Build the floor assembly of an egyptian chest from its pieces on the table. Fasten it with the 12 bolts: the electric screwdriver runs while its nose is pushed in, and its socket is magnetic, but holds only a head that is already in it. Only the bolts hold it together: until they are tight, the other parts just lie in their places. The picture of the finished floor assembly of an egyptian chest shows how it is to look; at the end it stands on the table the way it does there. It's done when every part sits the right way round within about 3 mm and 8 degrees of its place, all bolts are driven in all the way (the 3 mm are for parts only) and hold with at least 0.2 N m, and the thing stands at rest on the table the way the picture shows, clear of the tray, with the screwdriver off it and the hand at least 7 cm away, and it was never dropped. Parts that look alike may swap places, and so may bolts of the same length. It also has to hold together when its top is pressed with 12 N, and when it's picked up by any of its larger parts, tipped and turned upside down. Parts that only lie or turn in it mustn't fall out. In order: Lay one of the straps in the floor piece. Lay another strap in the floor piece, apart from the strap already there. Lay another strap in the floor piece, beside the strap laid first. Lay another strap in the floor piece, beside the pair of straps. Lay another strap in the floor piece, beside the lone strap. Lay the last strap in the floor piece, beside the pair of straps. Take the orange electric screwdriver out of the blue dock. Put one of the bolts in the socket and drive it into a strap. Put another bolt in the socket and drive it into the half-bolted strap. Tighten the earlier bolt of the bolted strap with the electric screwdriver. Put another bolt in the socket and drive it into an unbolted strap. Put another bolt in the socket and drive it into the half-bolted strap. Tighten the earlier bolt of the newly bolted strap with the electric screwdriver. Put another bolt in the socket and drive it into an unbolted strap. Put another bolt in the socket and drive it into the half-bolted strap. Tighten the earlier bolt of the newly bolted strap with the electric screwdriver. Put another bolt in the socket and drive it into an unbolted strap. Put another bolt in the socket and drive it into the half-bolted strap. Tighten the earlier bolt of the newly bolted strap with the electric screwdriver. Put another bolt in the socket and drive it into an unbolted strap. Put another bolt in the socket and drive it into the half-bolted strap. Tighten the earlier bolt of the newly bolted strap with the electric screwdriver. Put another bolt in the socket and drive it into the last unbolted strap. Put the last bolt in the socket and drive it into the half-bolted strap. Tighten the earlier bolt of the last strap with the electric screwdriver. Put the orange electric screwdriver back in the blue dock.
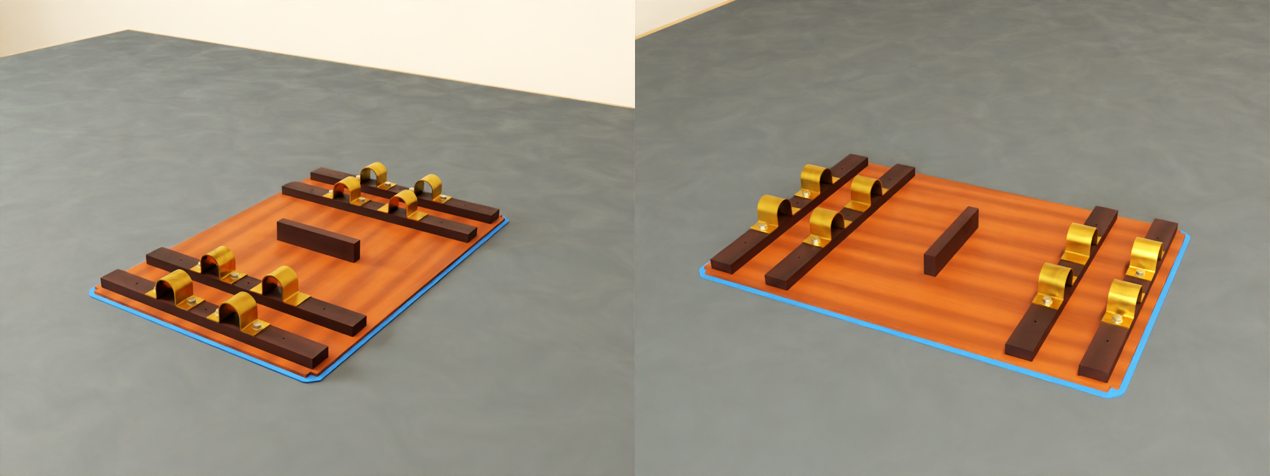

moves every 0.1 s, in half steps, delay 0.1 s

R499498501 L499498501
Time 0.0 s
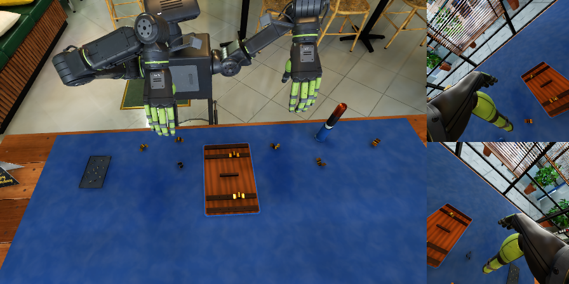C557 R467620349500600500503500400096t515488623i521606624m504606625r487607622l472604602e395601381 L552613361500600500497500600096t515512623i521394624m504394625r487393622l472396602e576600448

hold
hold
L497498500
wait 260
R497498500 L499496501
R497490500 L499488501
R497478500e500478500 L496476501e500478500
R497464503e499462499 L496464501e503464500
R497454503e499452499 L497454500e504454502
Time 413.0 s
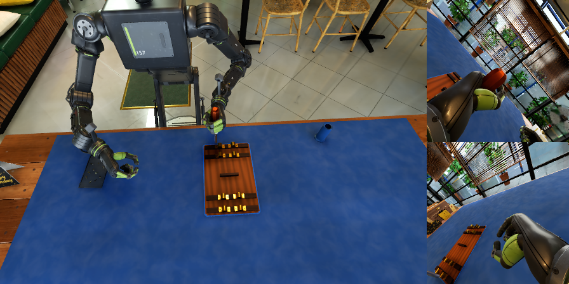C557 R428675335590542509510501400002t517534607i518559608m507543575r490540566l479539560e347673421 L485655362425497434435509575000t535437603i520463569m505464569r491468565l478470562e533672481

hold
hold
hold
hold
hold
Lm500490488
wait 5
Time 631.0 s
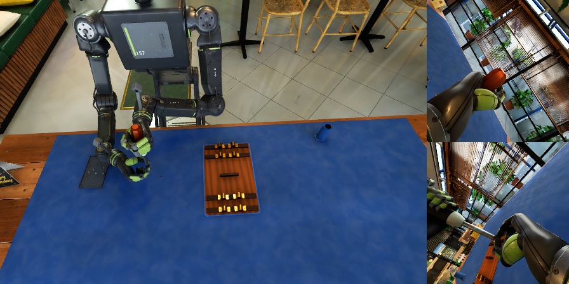C557 R439675335599494511511500401000t518540605i520550608m506545563r490542557l478542552e370684427 L431630324446485417416502555000t535436602i520463569m506464568r491468564l478470562e495673408

L497496503500506500500
L497496506501508499500
L497496506500510497500e520496495
L497498506499514499500m499490490
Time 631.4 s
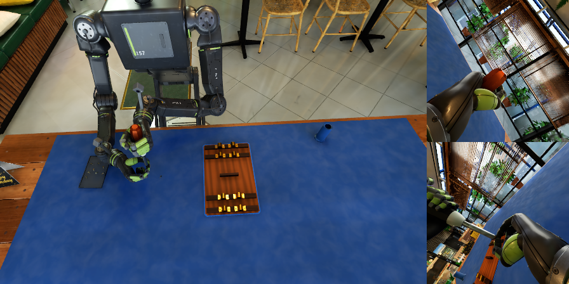C557 R439676335599494511511500401000t518540605i520550608m506545563r490542557l478542552e370684427 L430630325442485420419502559000t535436602i520463569m506464568r491468564l478470562e497673408

L497498506499514499500
Ll499490484
L503496503501496499500
L506498497503486500500
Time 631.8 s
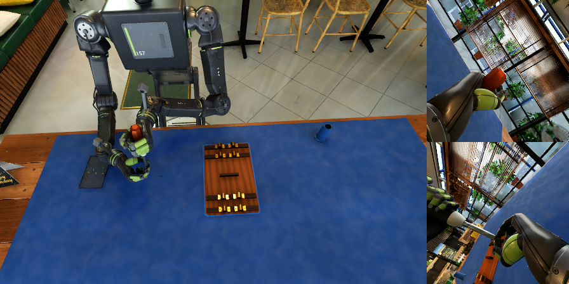C557 R439675335599494511511500401000t518540605i520550608m506545563r490542557l478542552e370684427 L430630326436484425424504565000t535436602i520463569m505464569r491468564l478470562e501673408

L507498496504478502500
L507498496504478502500e466498496
L504498499503486500500
L501496501501498499500
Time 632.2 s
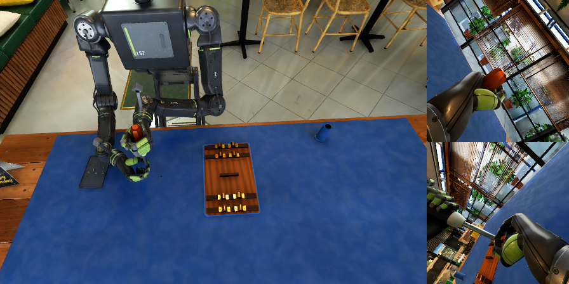C557 R439675335599494511511500401000t518540605i520550608m506545563r490542557l478542552e370684427 L431630324447485417416502553000t535436602i520463569m505464569r491468564l478470562e495673407

L498496504500508497500
L498494504499512499500
L498492504500510500500m500490489
L500490506500506500500
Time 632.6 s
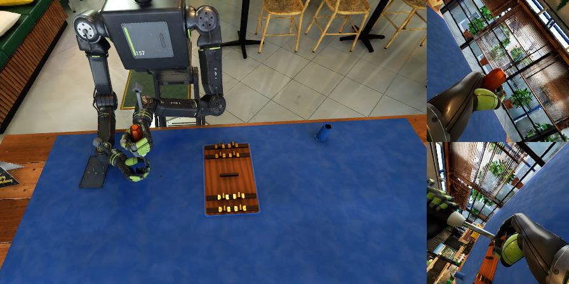C557 R439676335599494511511500401000t518540605i520550608m506545563r490542557l478542552e370684427 L431630325443485419418503557000t535436602i520463569m505464569r491468564l478470562e497673407

L501488504
L503486503
L503484503
L503486503
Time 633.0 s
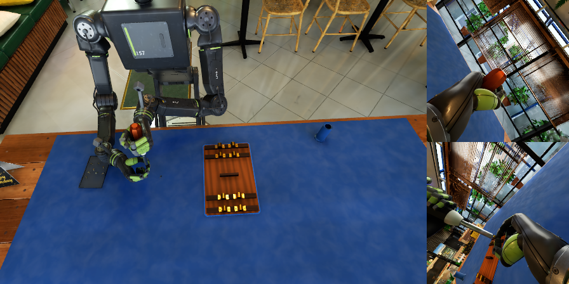C557 R439676335599494511511500401000t518540605i520550608m506545563r490542557l478542552e370684427 L431628325441484421419503559000t535436602i520463569m505464568r491468564l478470562e498673407

L503488503m500490490l500489484
hold
hold
hold
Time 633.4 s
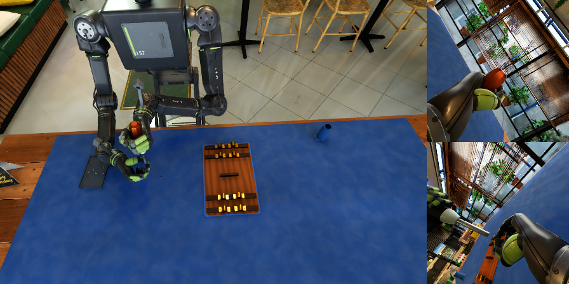C557 R439676335599494511511500401000t518540605i520550608m506545563r490542557l478542552e370684427 L431626325441484421419503559000t535436602i520463569m505464568r491468564l478470562e497672407

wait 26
Ll499490484
hold
hold
hold
hold
hold
hold
hold
hold
L501498501
L501500501
L503502500l500489484
L503504500
L503504500i501491488
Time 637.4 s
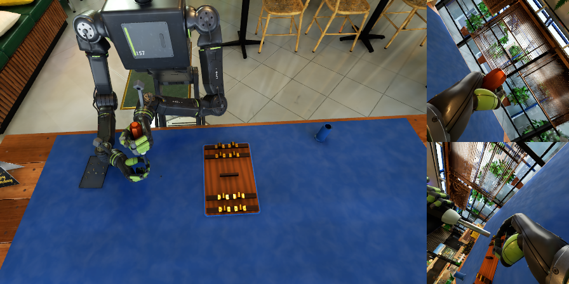C557 R439676335599494511511500401000t518540605i520550608m506545563r490542557l478542552e370684427 L431627325441484420419503559000t535436602i520463569m505464568r491468564l478470562e498672407

L501502501
L503502503
hold
L500498503
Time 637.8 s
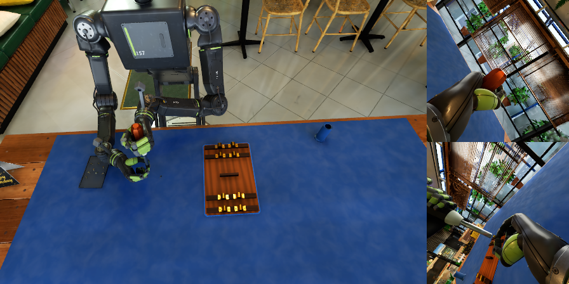C557 R439676335599494511511500401000t518540605i520550608m506545563r490542557l478542552e370684427 L432628325441485420419503559000t535436602i520463568m505464568r491468564l478470562e498673407

L500498503i501490489
hold
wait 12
L500498503e503496494
L499498501
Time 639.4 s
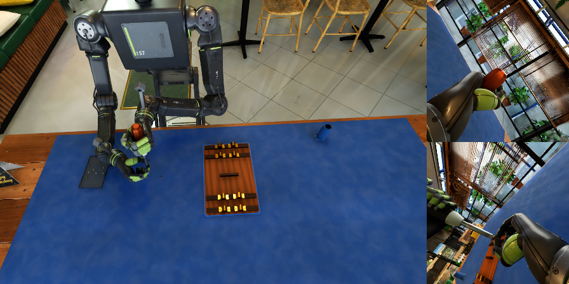C557 R439676335599494511511500401000t518540605i520550608m506545563r490542557l478542552e370684427 L432629325441484421419503559000t535436602i520463568m505464568r491468564l478470562e498673407

L500500500
hold
L500500503
L500498503500502500500
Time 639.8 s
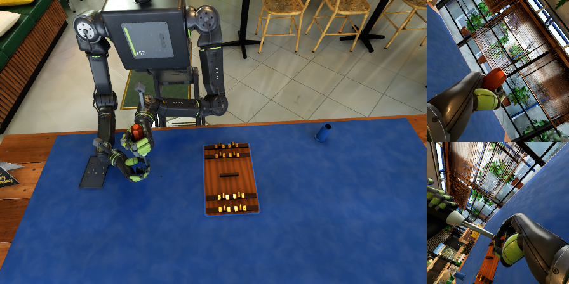C557 R439675335599494511511500401000t518540605i520550608m506545563r490542557l478542552e370684427 L431629325441484421419503559000t535436602i520463568m505464568r491468564l478470562e498673407

L499498501500506500500
L500496503501506499500
L501496504501506499500
L500496506499504499500
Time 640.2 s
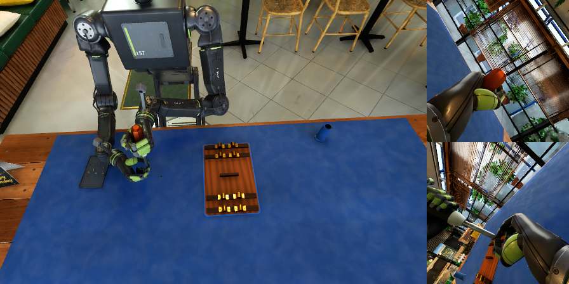C557 R439676335599494511511500401000t518540605i520550608m506545563r490542557l478542552e370684427 L431629325439484423421503562000t535436602i520463568m505464568r491468564l478470562e500673407

hold
hold
L500498503501498499500
L501498501503494500500
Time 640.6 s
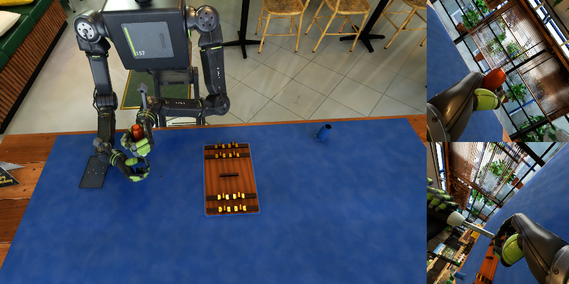C557 R439676335599494511511500401000t518540605i520550608m506545563r490542557l478542552e370684427 L431629325438484424422503563000t535436602i520463568m505464568r491468564l478470562e501673408

L500496500503492500500
L501496499501492499500
L503496497501492499500
L504498499503494500500
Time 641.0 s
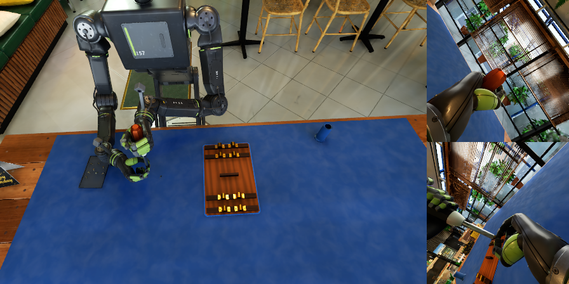C557 R439675335599494511511500401000t518540605i520550608m506545563r490542557l478542552e370684427 L431630325442485420419503558000t535436602i520463568m505464568r491468564l478470562e497673408

L506496500501494501500
L504498502501494501500
L503498503501494499500
L503496503501498499500i501490490
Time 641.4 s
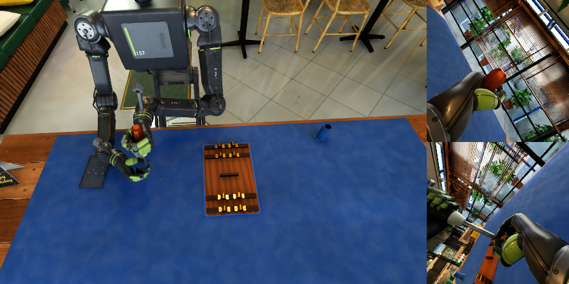C557 R439676335599494511511500401000t518540605i520550608m506545563r490542557l478542552e370684427 L432630324446485417416502555000t535436602i520463568m505464568r491468564l478470562e495673408

L500496503
L498496504500504500500l499490484
L497496506500506500500
L498496504499508499500e517496495
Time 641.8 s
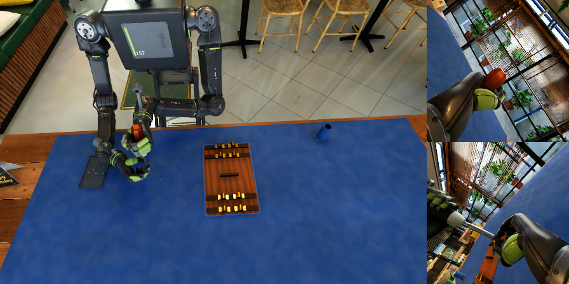C557 R439676335599494511511500401000t518540605i520550608m506545563r490542557l478542552e370684427 L432630324445485418417502555000t535436602i520463569m505464568r491468564l478470562e495673408

L498496504500508497500
L498496504500510497500i502490489
L497498506499516499500
L497498506500514500500
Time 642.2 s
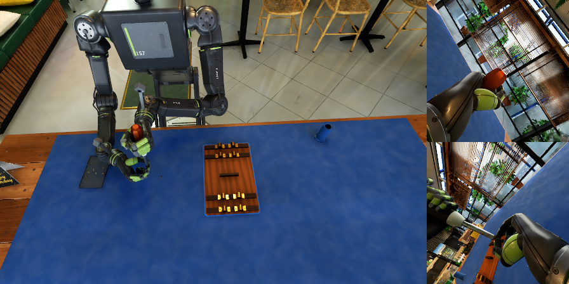C557 R439676335599494511511500401000t518540605i520550608m506545563r490542557l478542552e370684427 L431629325439484422421503561000t535436602i520463569m505464568r491468564l478470562e500673408

hold
L503498500501494499500
L506500497503482500500i501490489
L507498496503478500500e466500496
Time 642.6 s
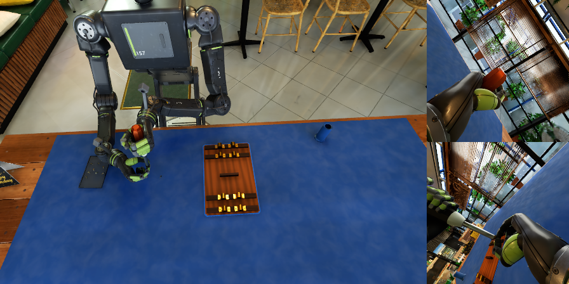C557 R439675335599494511511500401000t518540605i520550608m506545563r490542557l478542552e370684427 L431630325438484423422503562000t535436602i520463569m505464568r491468564l478470562e499673408

L507496496503478500500
hold
L500496503501500499500
L497496506501510499500
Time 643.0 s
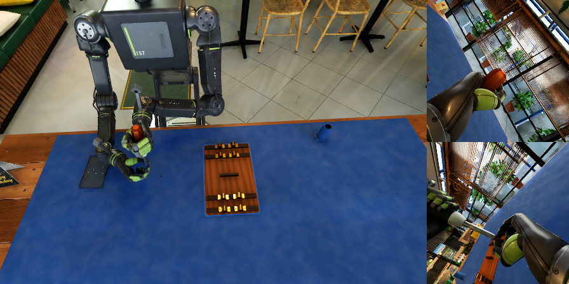C557 R439676335599494511511500401000t518540605i520550608m506545563r490542557l478542552e370684427 L432630324448485416415502552000t535436602i520463569m505464568r491468564l478470562e495673408

L497494506500512500500l500489484
L501492504500510500500
L501490504
L503488503
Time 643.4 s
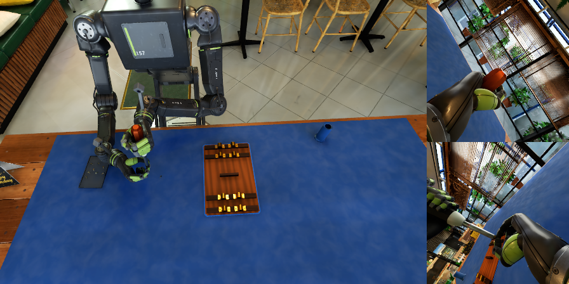C557 R439676335599494511511500401000t518540605i520550608m506545563r490542557l478542552e370684427 L431629325442485420419502559000t535436602i520463569m505464568r491468564l478470562e498673408

L501486501
L503484503
L501484504
Le503494492
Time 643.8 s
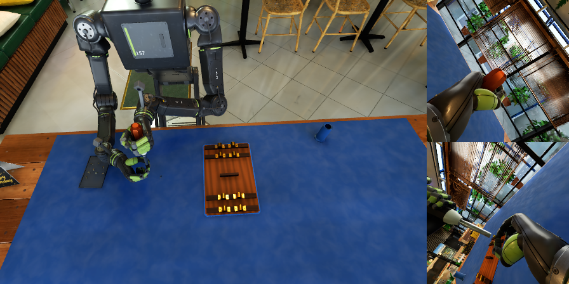C557 R439676335599494511511500401000t518540605i520550608m506545563r490542557l478542552e370684427 L432627325442485420419502559000t535436602i520463569m505464568r491468564l478470562e497673407

L501494501i501490489
hold
hold
hold
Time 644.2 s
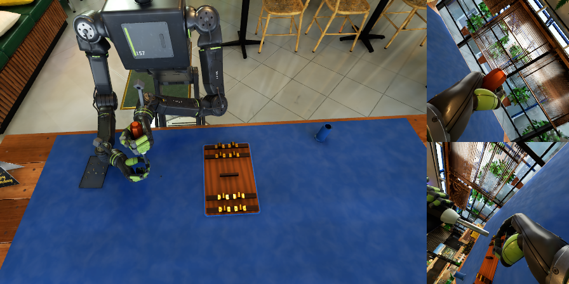C557 R439675335599494511511500401000t518540605i520550608m506545563r490542557l478542552e370684427 L432626325442485420419502559000t535436602i520463569m505464568r491468564l478470562e498672406

hold
hold
hold
hold
hold
hold
Lr498489488
hold
hold
hold
hold
hold
hold
hold
hold
hold
hold
Lr499488488
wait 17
L500498503
L500500503
L501502501l499490484
L503502503
L503504503
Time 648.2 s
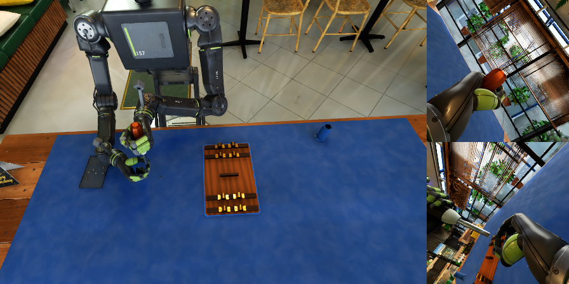C557 R439676335599494511511500401000t518540605i520550608m506545563r490542557l478542552e370684427 L432627325442485420419502559000t535436602i520463569m505464568r491468564l478470562e498672406

L503504503499500499500
L501502501r499488489
L500500503
hold
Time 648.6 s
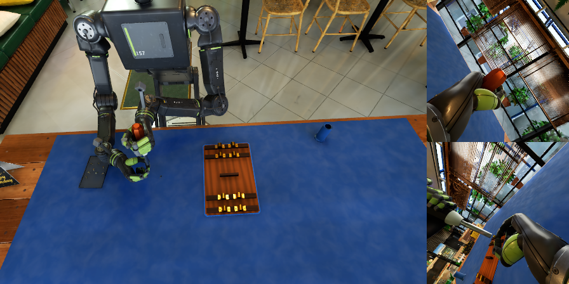C557 R439676335599494511511500401000t518540605i520550608m506545563r490542557l478542552e370684427 L432628325442484420419503559000t535436602i520463569m505464568r491468564l478470562e499673407

L500498503
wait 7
Ll500489484
hold
hold
Lr498489488
hold
hold
L501498501
hold
L500500503
L499500501i501491488
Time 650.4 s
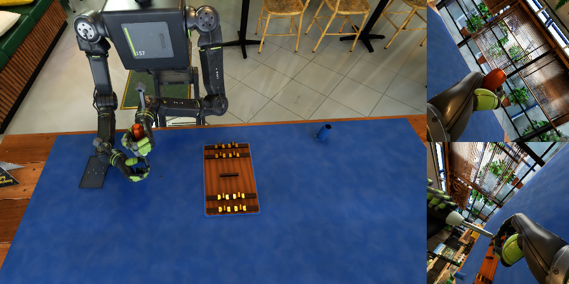C557 R439676335599494511511500401000t518540605i520550608m506545563r490542557l478542552e370684427 L432629325442484420419503559000t535436602i520463569m505464568r491468564l478470562e499673407

L499500501
L500498503501502499500
L500498503501506499500
L500498503500506500500
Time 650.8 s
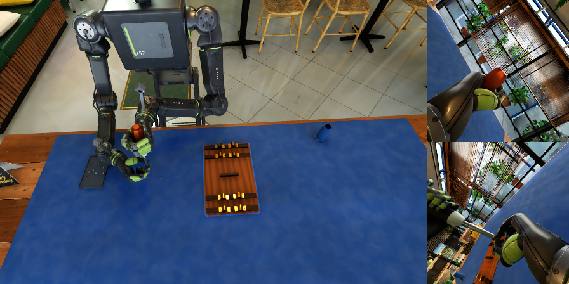C557 R439676335599494511511500401000t518540605i520550608m506545563r490542557l478542552e370684427 L431629325441484421420503560000t535436602i520463568m505464568r491468564l478470562e499673408

L501496504500506500500i501490489
hold
L501496504500504500500
L500498506500502500500
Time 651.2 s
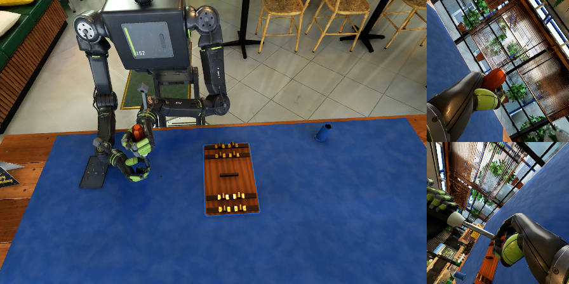C557 R439676335599494511511500401000t518540605i520550608m506545563r490542557l478542552e370684427 L431629325438484423422503562000t535436602i520463568m505464568r491468564l478470562e501673408

L500498503501496499500
L500496500501494499500
L501496499501492499500
L501496499501492499500r499488489
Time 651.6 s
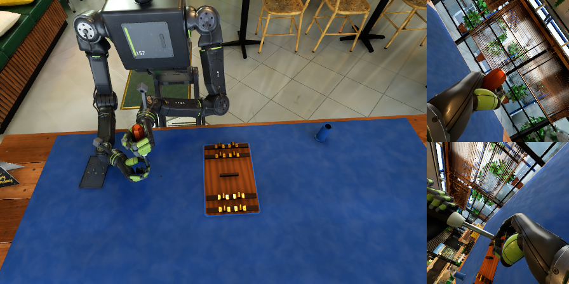C557 R439675335599494511511500401000t518540605i520550608m506545563r490542557l478542552e370684427 L431629325439484422421503561000t535436602i520463568m505464568r491468564l478470562e500673408

L501496499503494500500
L504498499503494500500
L506498500501492499500e493496496
L504498502501492499500
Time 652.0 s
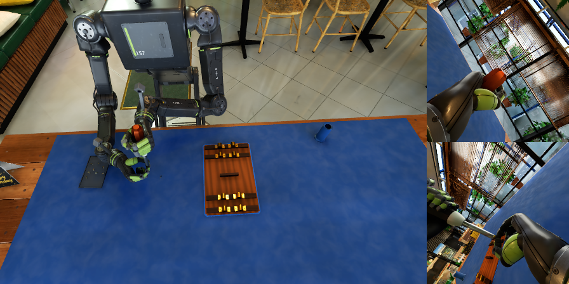C557 R439676335599494511511500401000t518540605i520550608m506545563r490542557l478542552e370684427 L432629324443485419418502557000t535436602i520463568m505464568r491468564l478470562e497673408

L504496502501494501500
hold
L501496504501502499500
L497496506501504499500
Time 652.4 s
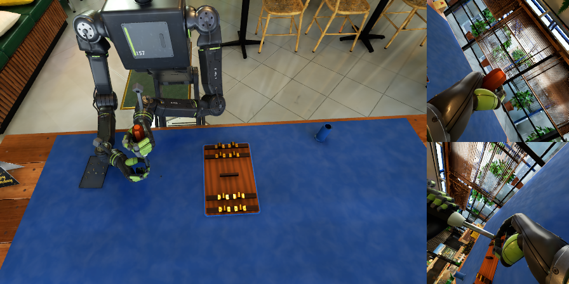C557 R439676335599494511511500401000t518540605i520550608m506545563r490542557l478542552e370684427 L433630324447485417416502554000t535436602i520463568m505464568r491468564l478470562e496673408

L497496506500506500500m499490489r499488488
L496498504499506499500
L497498503499508499500
L497496503499510499500
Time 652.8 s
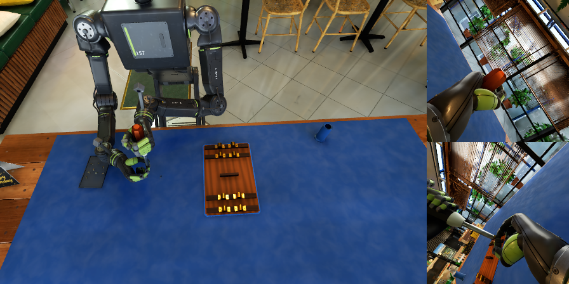C557 R439676335599494511511500401000t518540605i520550608m506545563r490542557l478542552e370684427 L432630325443484419418503557000t535436602i520463568m505464568r491468564l478470562e498673408

L497496506499514499500
L498496507499514499500
L501498504
L504498502501496499500m500490490
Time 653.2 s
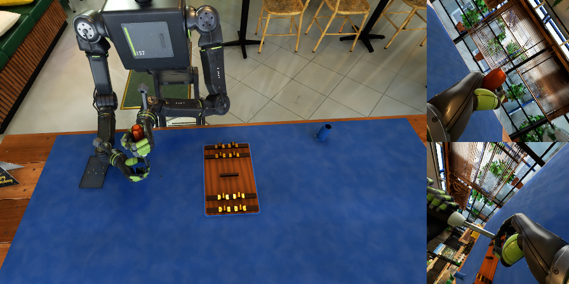C557 R439676335599494511511500401000t518540605i520550608m506545563r490542557l478542552e370684427 L431630326436483425424504565000t535436602i520463568m505464568r491468564l478470562e502673408

L506498497504486499500e480500494
L507496496506478500500
L507496496504478502500
L504498499503486500500
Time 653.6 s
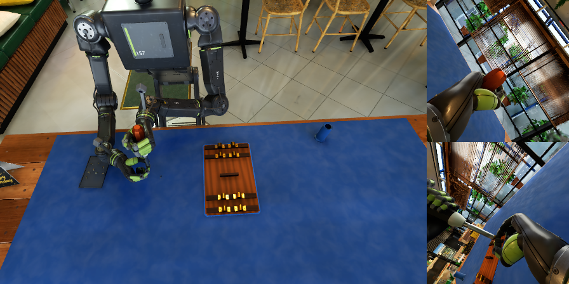C557 R439676335599494511511500401000t518540605i520550608m506545563r490542557l478542552e370684427 L432630324445485418417502556000t535436602i520463568m505464568r491468564l478470562e496674408

L501498501501498499500
L498496504500508500500
L497494506499512499500
L497492506499510499500
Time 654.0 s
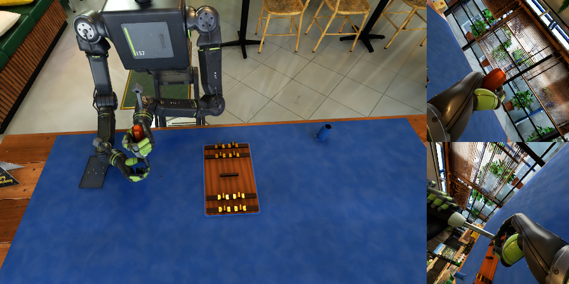C557 R439675335599494511511500401000t518540605i520550608m506545563r490542557l478542552e370684427 L432630324445485418417502556000t535436602i520463568m505464568r491468564l478470562e497674408

L498490504
L503488503e507494493
L503486503i501490490
L503484503m500490490r498488488
